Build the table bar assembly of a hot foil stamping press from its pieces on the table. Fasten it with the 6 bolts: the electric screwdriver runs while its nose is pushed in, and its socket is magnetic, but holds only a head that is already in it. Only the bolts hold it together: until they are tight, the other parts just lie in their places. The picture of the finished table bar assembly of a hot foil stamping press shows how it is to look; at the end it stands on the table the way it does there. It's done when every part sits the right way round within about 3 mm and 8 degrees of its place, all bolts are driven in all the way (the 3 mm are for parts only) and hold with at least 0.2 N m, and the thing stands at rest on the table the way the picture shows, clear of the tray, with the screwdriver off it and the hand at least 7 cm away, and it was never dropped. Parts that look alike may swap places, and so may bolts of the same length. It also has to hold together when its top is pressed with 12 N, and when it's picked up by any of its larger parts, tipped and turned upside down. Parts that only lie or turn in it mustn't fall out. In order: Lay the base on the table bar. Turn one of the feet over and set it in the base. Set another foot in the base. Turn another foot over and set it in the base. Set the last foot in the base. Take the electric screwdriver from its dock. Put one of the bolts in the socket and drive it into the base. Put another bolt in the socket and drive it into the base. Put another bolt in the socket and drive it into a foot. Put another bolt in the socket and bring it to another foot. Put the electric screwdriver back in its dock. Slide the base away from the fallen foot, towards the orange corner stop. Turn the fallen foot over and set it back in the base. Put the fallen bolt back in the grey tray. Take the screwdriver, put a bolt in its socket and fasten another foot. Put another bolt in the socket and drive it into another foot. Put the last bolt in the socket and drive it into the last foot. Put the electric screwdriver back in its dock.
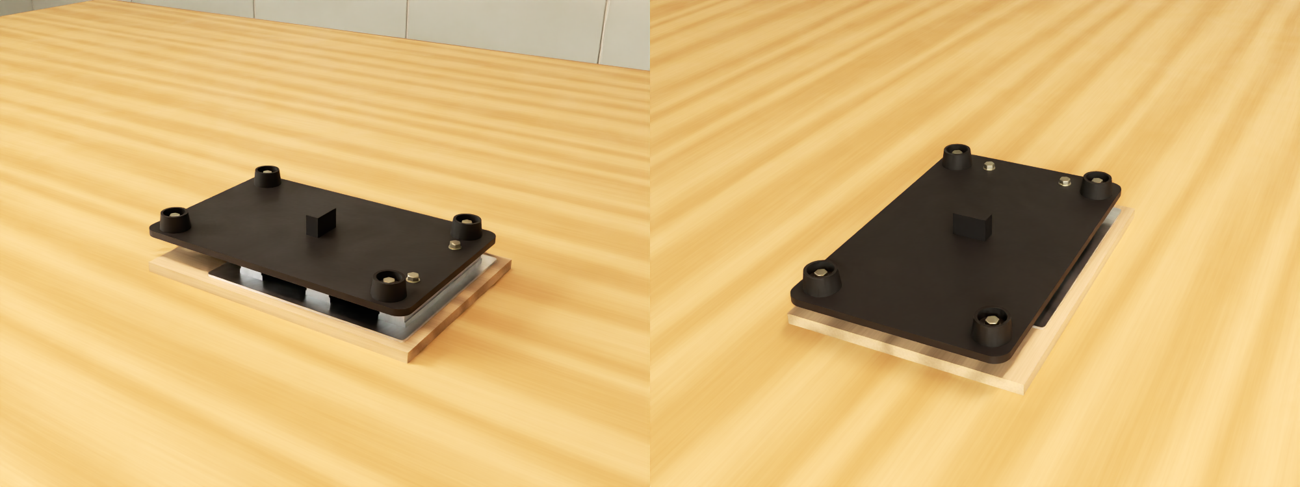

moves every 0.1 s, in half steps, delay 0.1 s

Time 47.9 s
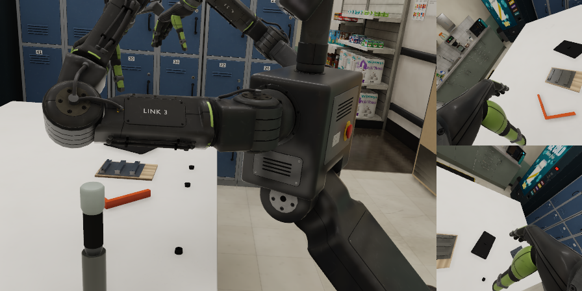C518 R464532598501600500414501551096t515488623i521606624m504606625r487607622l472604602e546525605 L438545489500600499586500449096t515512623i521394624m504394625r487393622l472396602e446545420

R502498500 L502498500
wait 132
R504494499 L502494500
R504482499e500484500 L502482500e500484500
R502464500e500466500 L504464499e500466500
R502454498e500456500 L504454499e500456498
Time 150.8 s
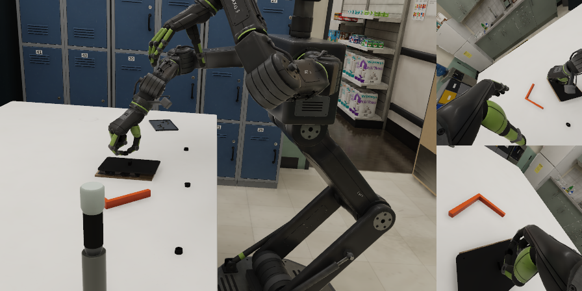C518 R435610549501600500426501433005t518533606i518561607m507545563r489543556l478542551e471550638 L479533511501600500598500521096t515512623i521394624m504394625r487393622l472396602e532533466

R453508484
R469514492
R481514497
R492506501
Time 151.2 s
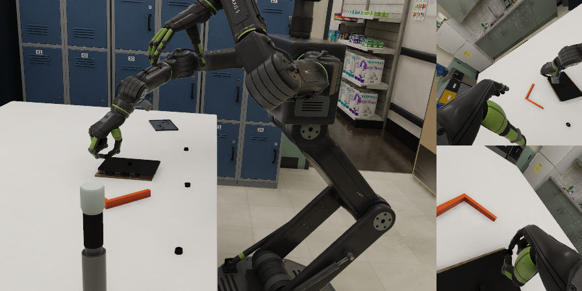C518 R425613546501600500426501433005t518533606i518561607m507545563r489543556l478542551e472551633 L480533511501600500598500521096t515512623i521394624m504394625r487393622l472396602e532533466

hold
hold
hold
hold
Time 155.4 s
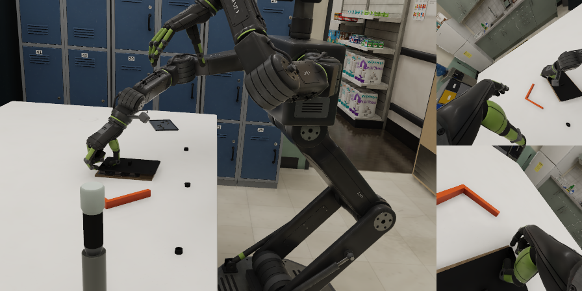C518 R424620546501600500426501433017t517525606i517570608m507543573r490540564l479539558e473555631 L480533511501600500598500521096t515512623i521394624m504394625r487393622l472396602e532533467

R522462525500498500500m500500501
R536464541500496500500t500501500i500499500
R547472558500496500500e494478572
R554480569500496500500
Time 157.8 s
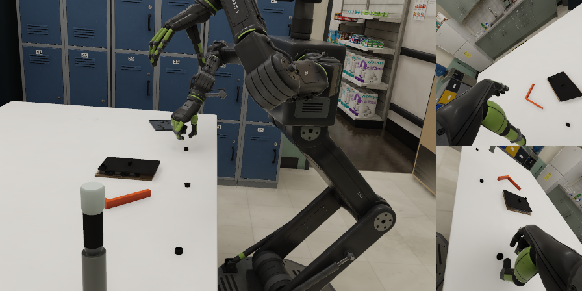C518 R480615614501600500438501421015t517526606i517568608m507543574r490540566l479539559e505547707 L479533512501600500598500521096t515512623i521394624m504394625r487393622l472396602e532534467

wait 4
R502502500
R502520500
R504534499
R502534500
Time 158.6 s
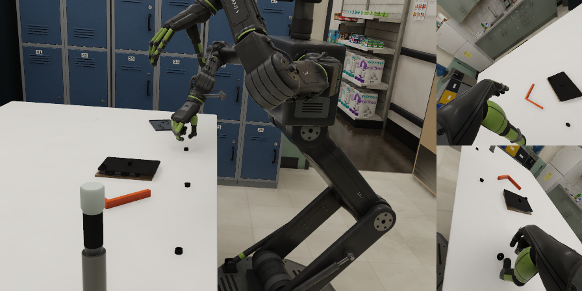C518 R480617614501600500438501421015t517526606i517568608m507543574r490540566l479539559e505548707 L480533512501600500598500521096t515512623i521394624m504394625r487393622l472396602e532534467

R502530502e495508495
R503526504
R503520504500500502500
hold
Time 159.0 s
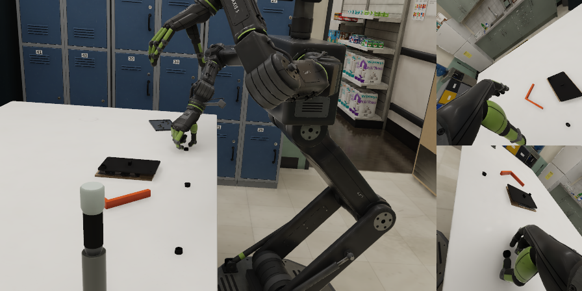C518 R480624614501600500438501421015t517526606i517568608m507543574r490540566l479539559e504550705 L479533512501600500598500521096t515512623i521394624m504394625r487393622l472396602e532533466

hold
R502498500t500502500i500497500
Rt500501499i500498499
Rt500504499i500496499m500500498r500501498l500500498
Rt501504499i501496498m500500497r500500497l501500497
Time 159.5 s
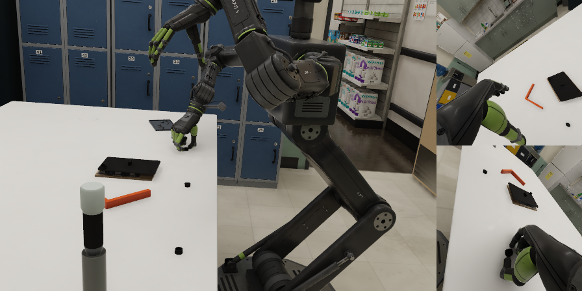C518 R480626615500600500438501421012t517528606i517566607m507543574r490540565l479539559e504551705 L479533512501600500598500521096t515512623i521394624m504394625r487393622l472396602e532533466

Rm500500497
Rt500503499i500497499m500500497r500500497l501501497
Rt500502500i500498500m500500497r500500497
Rt500502500i500498500m500500497l500500498
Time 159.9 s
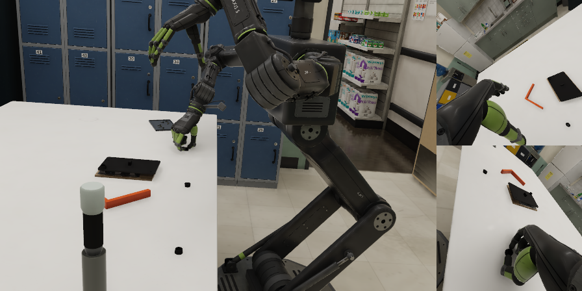C518 R480626615500600500438501421006t518532605i518562606m507544570r490540562l479540555e504551705 L479533512501600500598500521096t515512623i521394624m504394625r487393622l472396602e532533466

Rt500502500i500498500m500500497r500501497l500500498
Ri500498500m500500497l500500498
Rt500503500i500497500m500500497r500501497l500501498
Rt500503499m500500497r500501498
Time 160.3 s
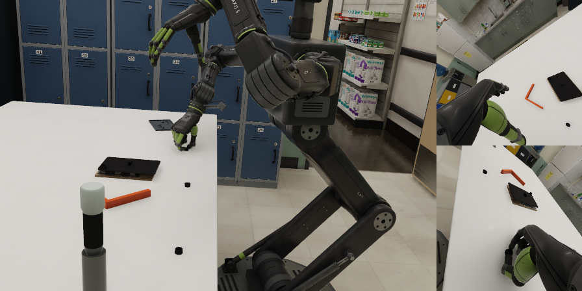C518 R480626614500600500438500421004t518533605i518561607m507544565r490541558l479540552e504551705 L480533512501600500598500521096t515512623i521394624m504394625r487393622l472396602e532533466

Rt500504499i500496499m500501498r500501498l500501499
Ri501496499r500501499l500501499
Rm500501499r500501499
hold
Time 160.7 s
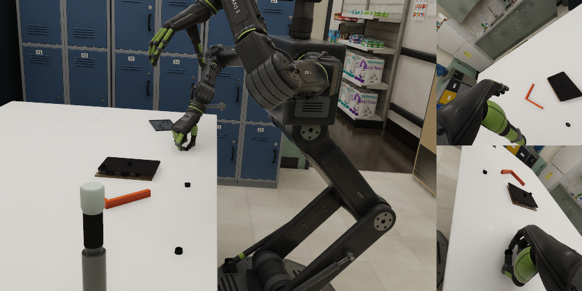C518 R480625614500600500438500421004t517533606i518560607m507544563r490542556l479541551e504551705 L480533512501600500598500521096t515512623i521394624m504394625r487393622l472396602e532533466

hold
hold
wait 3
R502494502
R502482500t501504498
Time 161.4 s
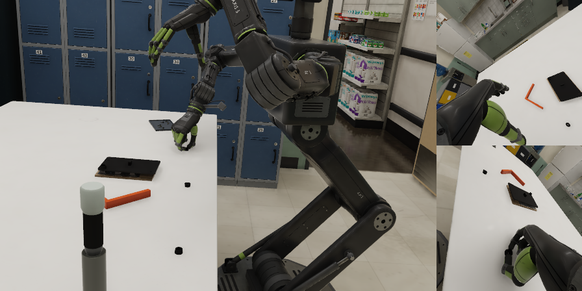C518 R480625615500600500438501421004t517533606i519560607m507545563r490543556l479541551e504551705 L479533512501600500598500521096t515512623i521394624m504394625r487393622l472396602e532533466

R493472497t501505498i500495498
R481468493
R465466485
R450466473
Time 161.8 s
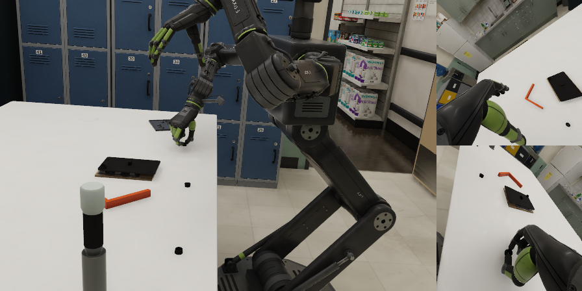C518 R477620614500600500438501421004t518533606i518560608m507545563r490543556l479541551e503549705 L480533512501600500598500521096t515512623i521394624m504394625r487393622l472396602e532533466

R439466458
R435468443e442484448
R436472436
R436474434
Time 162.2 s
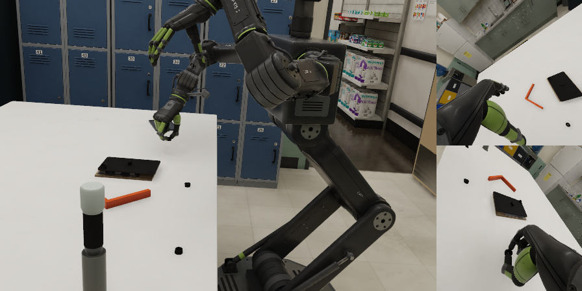C518 R463613603501600500438501421004t518533606i518560608m507545563r490543556l479541551e493546697 L479532512501600500598500521096t515512623i521394624m504394625r487393622l472396602e532533466

R436478434
R434482433
R432488431e455494426
R429496429
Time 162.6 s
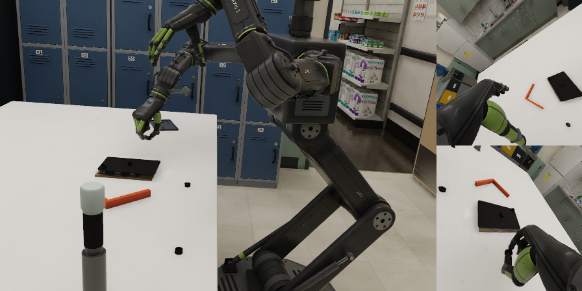C518 R448609589501600501438501421004t518533606i518560608m507545563r490543556l479541551e482545683 L480533512500600500598500521096t515512623i521394624m504394625r487393622l472396602e532533466

R430502431
R432502435
R440508446e480506428
R449510457
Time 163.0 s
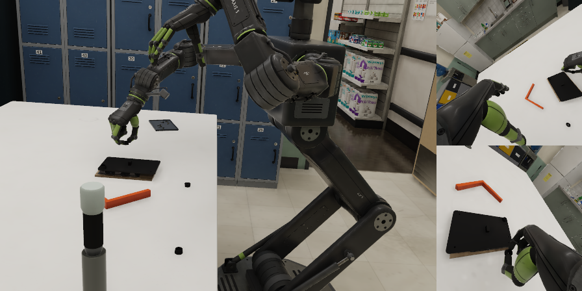C518 R433610574501600501438501421004t518533606i518560608m507545563r490543556l479541551e474546665 L479533512501600500598500521096t515512623i521394624m504394625r487393622l472396602e532534467

R461512469
R475514481
R487510492
R496504499
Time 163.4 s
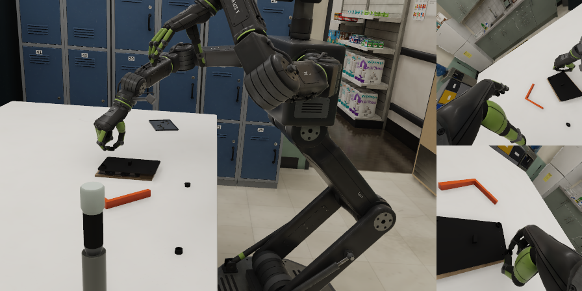C518 R425613567501600501438501421004t518533606i518560608m507545563r490543556l479541551e471548654 L480533511501600500598500521096t515512623i521394624m504394625r487393622l472396602e532533467

hold
hold
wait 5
Ri501495497
R502504502
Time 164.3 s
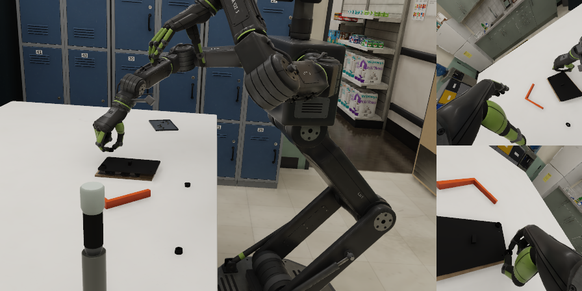C518 R424614567500600500438500421004t518533606i518560608m507545563r490543556l479541551e471548653 L480533512501600500598500521096t515512623i521394624m504394625r487393622l472396602e532533467

R500514502
R500518502
R498514502
R500510500
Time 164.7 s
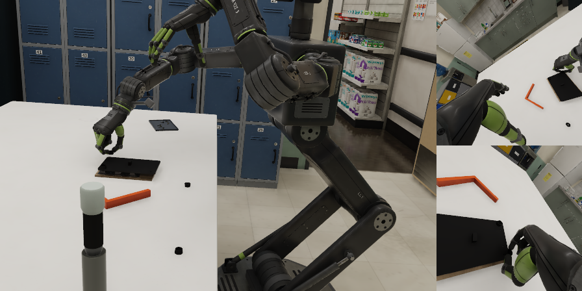C518 R424617567500600500438501421004t518533606i518560607m507545563r490543556l479541551e472550653 L480533512501600500598500521096t515512623i521394624m504394625r487393622l472396602e532533467

R502506500
R504504499
R502504502
R502504502t500504499
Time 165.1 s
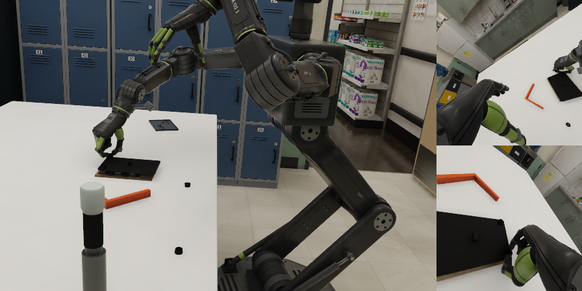C518 R424619567500600500438500421004t518533606i518560607m507545563r490543556l479541551e472551652 L480533512501600500598500521096t515512623i521394624m504394625r487393622l472396602e532533467

hold
hold
Rt500505498
hold
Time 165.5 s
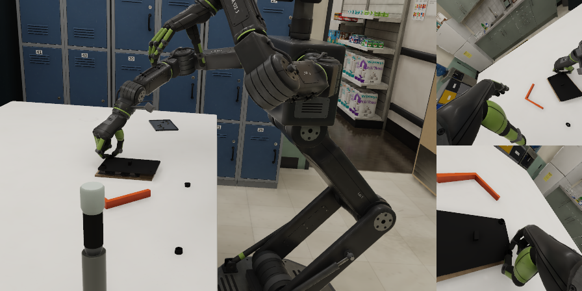C518 R424619567500600500438500421004t518533607i518560607m507545563r490543556l479541551e472551652 L480533512501600500598500521096t515512623i521394624m504394625r487393622l472396602e532533467

hold
hold
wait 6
Rt501505498
hold
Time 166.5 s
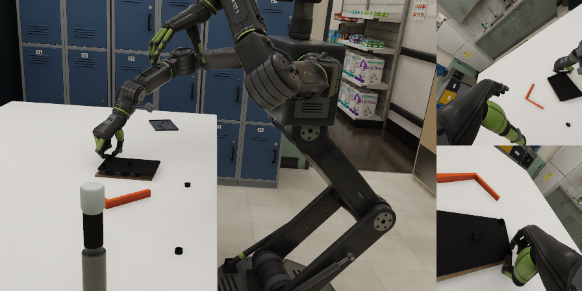C518 R424619567500600500438500421004t517533607i518560607m507545563r490543556l479541551e472551652 L480533512501600500598500521096t515512623i521394624m504394625r487393622l472396602e532533467

hold
hold
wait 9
Ri501496498
hold
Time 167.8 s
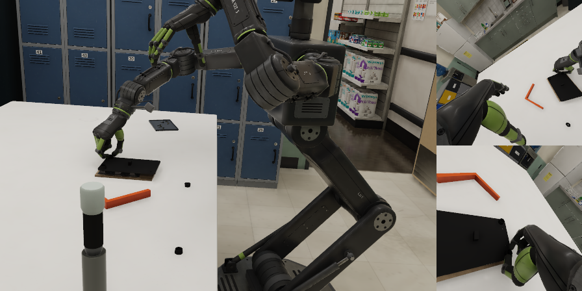C518 R424619567500600500438500421004t518533607i518560607m507545563r490543556l479541551e472551652 L480533512501600500598500521096t515512623i521394624m504394625r487393622l472396602e532533467

hold
hold
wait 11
R503498504t501510495i501491495m500500502r500500501l500500501
R505498503t502518490i503484491
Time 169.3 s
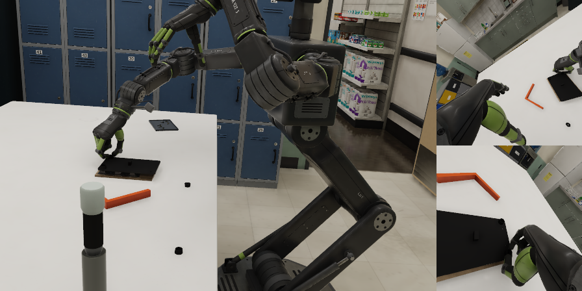C518 R424619567500600500438500421004t518533607i518560607m507545563r490543556l479541551e472551652 L480533512501600500598500521096t515512623i521394624m504394625r487393622l472396602e532533467

R504498501t503523486i505480487m500500501
Rm500500499r500500499
Rt501512494i502489494m500500499
Rt500498500i499502501m500500501r500500501
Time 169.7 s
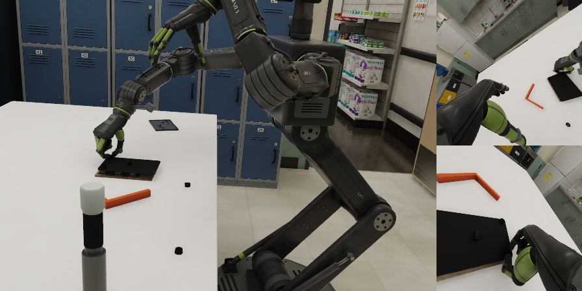C518 R424619567500600500438500421001t517535606i519557606m507545564r490543557l478541552e472551652 L480533512501600500598500521096t515512623i521394624m504394625r487393622l472396602e532533467

Rt500497500i499504501m500500501r500500501
Rt500494501i499506501
Rt500495501i499505501
hold
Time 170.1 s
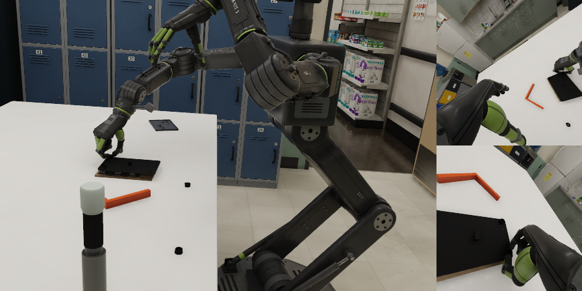C518 R424619567500600500438501421006t517532607i518561607m507545565r490543557l478541552e472551652 L480533511501600500598500521096t515512623i521394624m504394625r487393622l472396602e532533467

hold
hold
Rt500497499i499506500m500499503r500499503l500499503
Ri499507500m500499506r500499505l500499504
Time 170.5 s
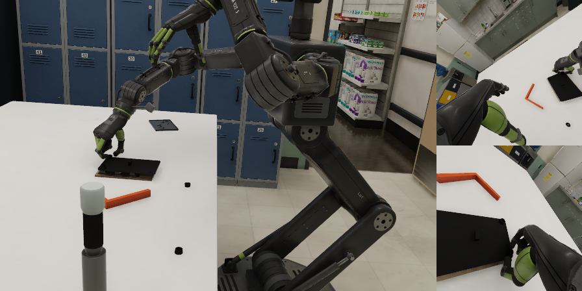C518 R424619567500600500438500421010t517529607i518564607m507545565r490543557l478541552e472551652 L480533512501600500598500521096t515512623i521394624m504394625r487393622l472396602e532533467

Ri499506501m500500506r500499505l500498505
Rm500500506r500499505l500499504
R502488502i500499500r500499504l500499503
R504472501
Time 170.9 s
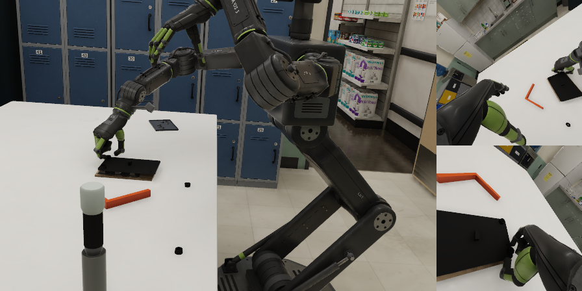C518 R424619567500600500438500421016t517526606i517571608m507544572r490541563l478539557e472551652 L480533512501600500598500521096t515512623i521394624m504394625r487393622l472396602e532533467

R517462493i500498499e498476502
R538462482i500499500
R557468472
R574482463
